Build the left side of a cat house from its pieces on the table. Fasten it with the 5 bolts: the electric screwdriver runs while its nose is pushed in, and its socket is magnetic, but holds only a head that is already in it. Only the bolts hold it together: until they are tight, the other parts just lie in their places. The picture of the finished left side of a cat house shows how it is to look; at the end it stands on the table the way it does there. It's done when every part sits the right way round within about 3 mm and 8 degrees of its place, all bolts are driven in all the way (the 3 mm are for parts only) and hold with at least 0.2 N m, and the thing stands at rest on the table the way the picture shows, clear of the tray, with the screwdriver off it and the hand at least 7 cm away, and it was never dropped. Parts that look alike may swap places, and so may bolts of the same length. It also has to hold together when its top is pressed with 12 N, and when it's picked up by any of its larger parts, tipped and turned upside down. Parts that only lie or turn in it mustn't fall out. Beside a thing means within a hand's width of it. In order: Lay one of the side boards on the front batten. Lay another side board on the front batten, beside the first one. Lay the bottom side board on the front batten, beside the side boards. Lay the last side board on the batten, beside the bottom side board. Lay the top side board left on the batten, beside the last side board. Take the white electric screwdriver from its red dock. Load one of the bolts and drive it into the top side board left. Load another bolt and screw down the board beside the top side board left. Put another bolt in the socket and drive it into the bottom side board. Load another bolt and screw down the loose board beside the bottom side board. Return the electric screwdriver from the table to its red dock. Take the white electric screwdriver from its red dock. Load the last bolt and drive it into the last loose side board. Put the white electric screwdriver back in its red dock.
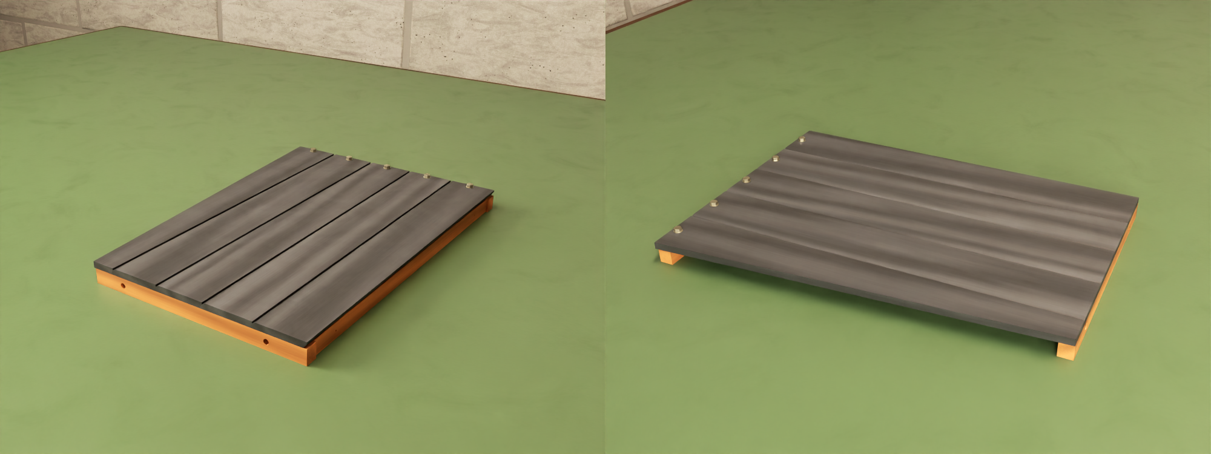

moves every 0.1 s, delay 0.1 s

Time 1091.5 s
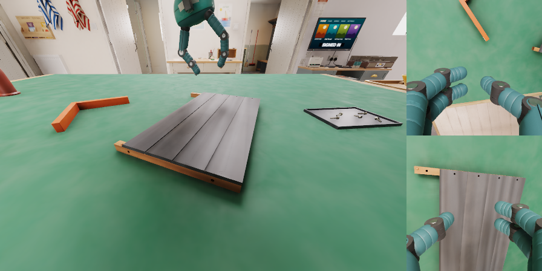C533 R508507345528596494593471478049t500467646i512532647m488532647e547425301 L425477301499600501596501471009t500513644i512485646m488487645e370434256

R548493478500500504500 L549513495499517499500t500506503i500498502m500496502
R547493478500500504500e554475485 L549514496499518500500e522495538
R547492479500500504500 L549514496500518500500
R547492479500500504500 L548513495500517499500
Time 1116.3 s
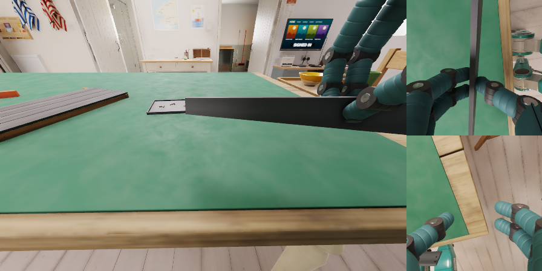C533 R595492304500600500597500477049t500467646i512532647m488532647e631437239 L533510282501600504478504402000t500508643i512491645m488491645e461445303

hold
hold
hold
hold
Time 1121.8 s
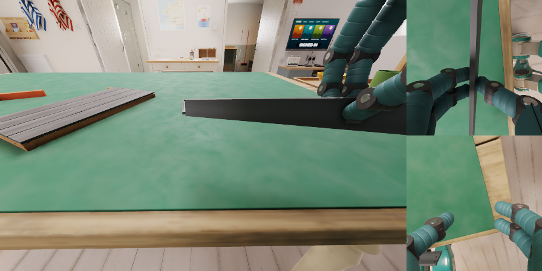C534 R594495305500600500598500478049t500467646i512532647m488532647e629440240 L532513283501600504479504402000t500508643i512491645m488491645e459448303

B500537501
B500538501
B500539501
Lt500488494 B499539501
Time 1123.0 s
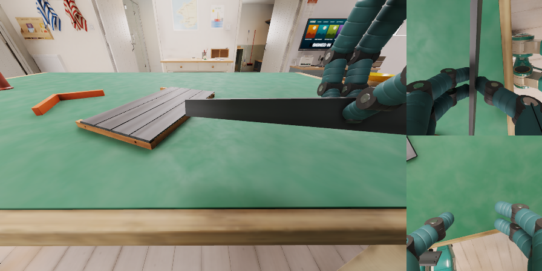C533 R595494305500600500597500477049t500467646i512532647m488532647e630439239 L533511283501600504479504402000t500508643i512491645m488491645e460447304

B500526501
B499523501
B499521500
B500518500
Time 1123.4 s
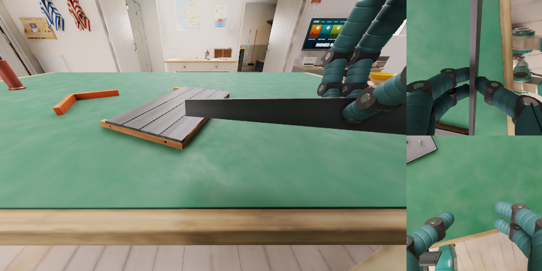C532 R596497304500600500598500478049t500467646i512532647m488532647e632442239 L535514282501600504480504402000t500508643i512491645m488491645e462449302

B500514500
B500511501
B500507501
B500504500
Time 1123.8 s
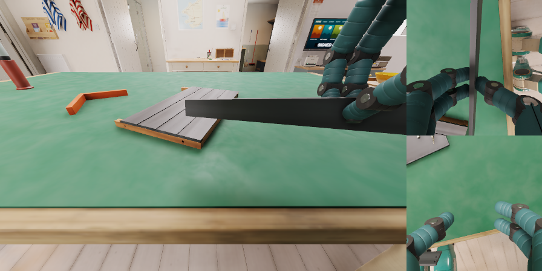C533 R600494307500600500597500478049t500467646i512532647m488532647e636439242 L538511285501600504479504402000t500508643i512491645m488491645e466446306

hold
hold
hold
hold
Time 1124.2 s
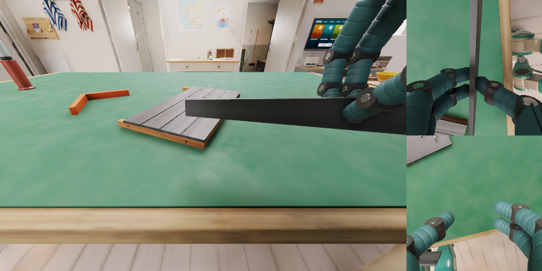C533 R601494307500600500597500478049t500467646i512532647m488532647e637439242 L539511285501600504479504402000t500508643i512491645m488491645e467446306

hold
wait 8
L495499505499497499500
L489499512499493499500
L481499521498489498500
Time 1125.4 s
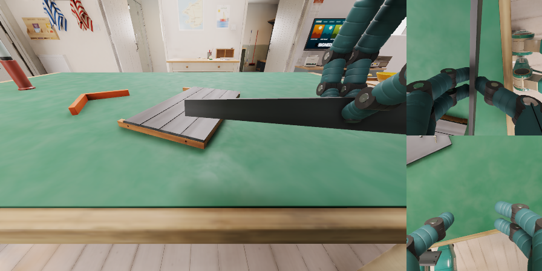C533 R601494307500600500597500478049t500467646i512532647m488532647e637439242 L537511287502600503482504402000t500508643i512491645m488491645e464446307

L474499528497485497500
L469499534496481496500
L466499537496479496500
L465499538496478497500
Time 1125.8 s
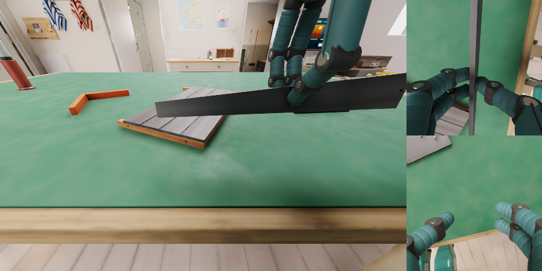C533 R601494307500600500597500478049t500467646i512532647m488532647e637439242 L526510299506600500506499400000t500508643i512491645m488491645e445449310

L465499538496478497500
L465500538495478496500
L464501539495478496500
L464500539495478497500
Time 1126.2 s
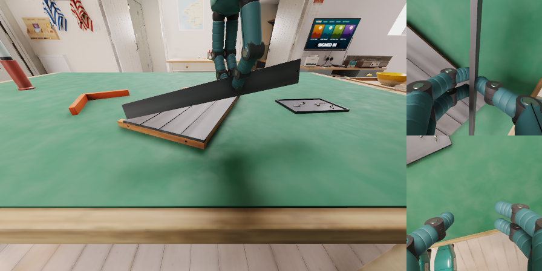C533 R601494307500600500597500478049t500467646i512532647m488532647e637439242 L510510316513599495538491408000t500508643i512491645m488491645e427452309

L465499538494479498500e471501493
L465499539494479498500
L464499540494479498500
L463499540493479498500
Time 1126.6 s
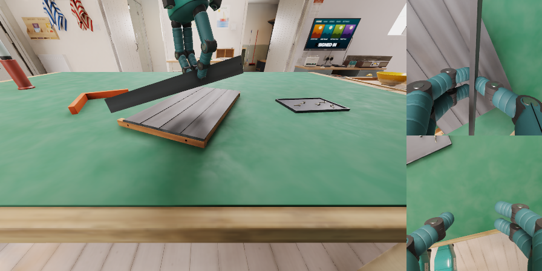C533 R601493307500600500597500478049t500467646i512532647m488532647e637439242 L495509333519598492565481426000t500508643i512491645m488491645e415452306

L463499540493479498500
L466502537494480498500
L470506532495482498500i500509497
L478514522496487499500
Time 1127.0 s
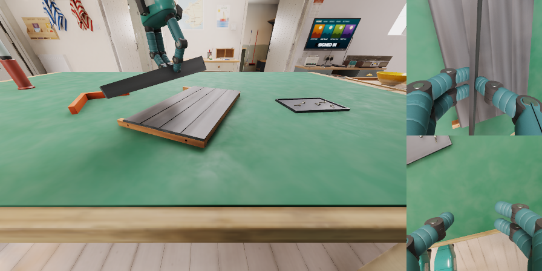C533 R601493307500600500597500478049t500467646i512532647m488532647e637439242 L480510349525596488583472452000t500508643i512491645m488491645e411455304

L487521513498492499500
L495522506499496500500m500510496
L499518502
L501511500
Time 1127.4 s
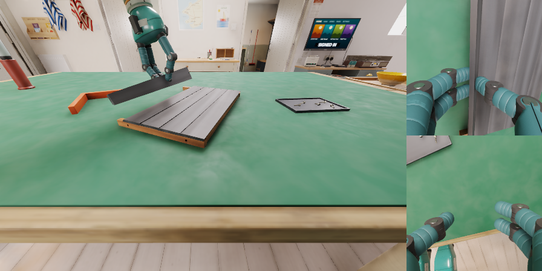C533 R601493307500600500597500478049t500467646i512532647m488532647e637439242 L475518354527595488588470462000t500508643i512491645m488491645e411460304

hold
hold
hold
hold
hold
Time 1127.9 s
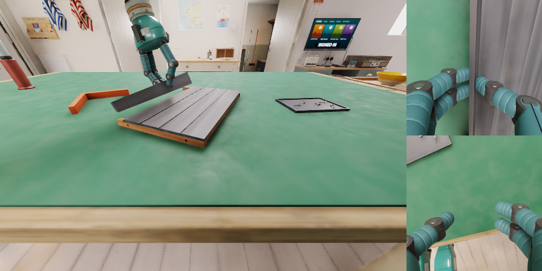C533 R601493307500600500597500478049t500467646i512532647m488532647e637439242 L475520354527595488588470462000t500508643i512491645m488491645e411460304

hold
hold
hold
hold
hold
hold
hold
hold
hold
hold
hold
Li500510496
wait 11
Lm500509497
hold
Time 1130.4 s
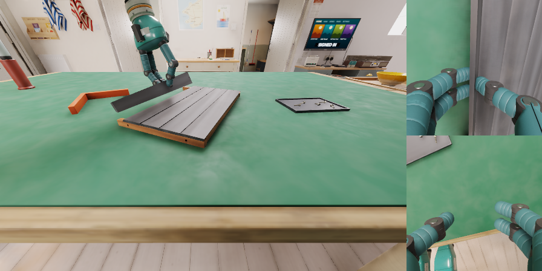C533 R601493307500600500597500478049t500467646i512532647m488532647e637439242 L475520354527595488588470462000t500508643i512491645m488491645e411460304

Lm500509496
hold
hold
hold
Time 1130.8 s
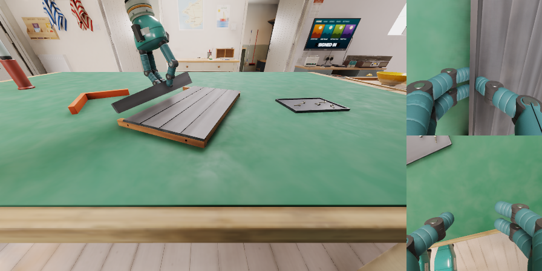C533 R601493307500600500597500478049t500467646i512532647m488532647e637439242 L475520354527595488588470462000t500508643i512491645m488491645e411460304

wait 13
Lt500489495
hold
hold
hold
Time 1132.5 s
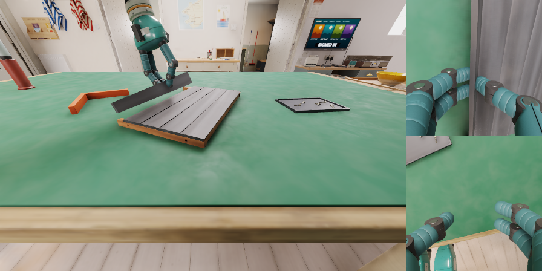C533 R601493307500600500597500478049t500467646i512532647m488532647e637439242 L475520354527595488588470462000t500508644i512491645m488491645e411460304

Lt500488494
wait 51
Lm500508497
hold
hold
Lm500509496
hold
hold
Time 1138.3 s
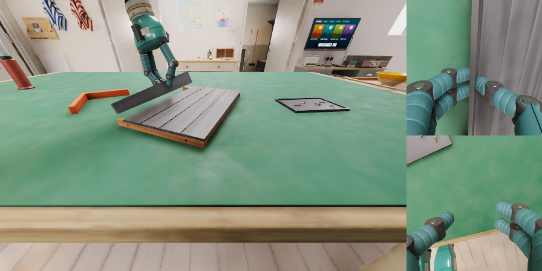C533 R601493307500600500597500478049t500467646i512532647m488532647e637439242 L475520354527595488588470462000t500508644i512491645m488491645e411460304

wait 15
Li500510495
hold
hold
Li500510496
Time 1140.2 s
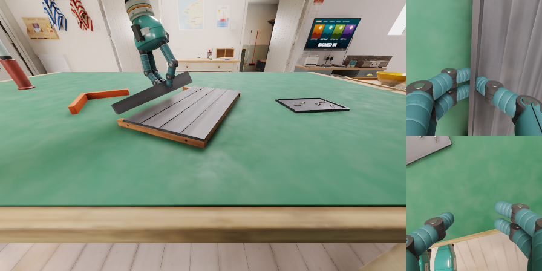C533 R601493307500600500597500478049t500467646i512532647m488532647e637439242 L475520354527595488588470462000t500508644i512491645m488491645e411460304

hold
hold
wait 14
L500502501500500499500
L501506502500500497500
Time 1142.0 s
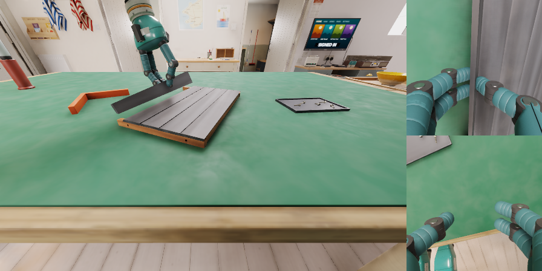C533 R601493307500600500597500478049t500467646i512532647m488532647e637439242 L475520354527595488588470462000t500508644i512491645m488491645e411460304

L501508503500500497500
L501508502500500498500
L500506501
hold
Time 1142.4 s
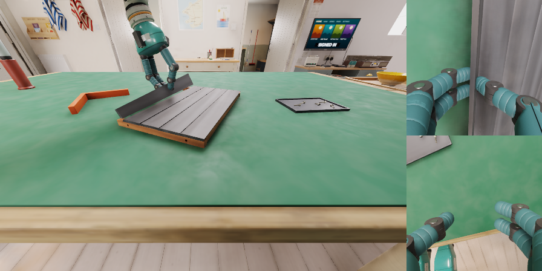C533 R601493307500600500597500478049t500467646i512532647m488532647e637439242 L475523355531594488586467462000t500508644i512491645m488491645e411463304

L501500500t500493497i500506498m500505498
L502499499499500500500t500499500i500501500m500501500
L503499499t500503500i500497500m500497500
L503500499t500507502i500495501m500495501
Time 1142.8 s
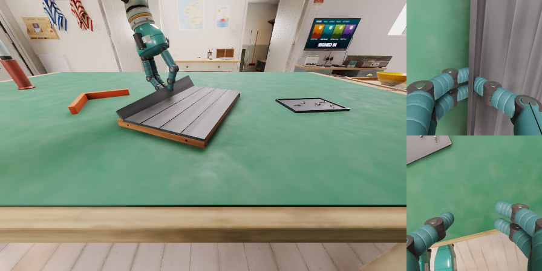C533 R601493307500600500597500478049t500467646i512532647m488532647e637439242 L476523355531594487586467462000t500506643i512492645m488492645e411463305

Lt500503501i500498500m500499500
L500498500t500502500i500499500m500499500
Lt500506500i500494500m500494500e500495500
L500498500t500508501i500493501m500493501
